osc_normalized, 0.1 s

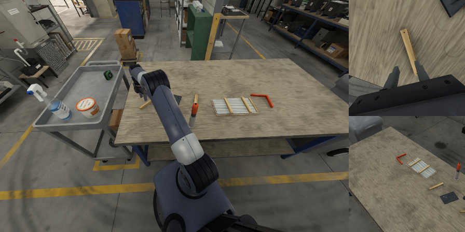R 698 64 63, -1 1 -100, -92 -39 0, 43. Base. Camera 10 123 688, 55 -25 -80, -42 -91 0

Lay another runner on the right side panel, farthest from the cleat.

[-0.031, -0.038, -0.058, -0.003, -0.006, 0.004, 0.27, 0.000, 0.000, 0.000]
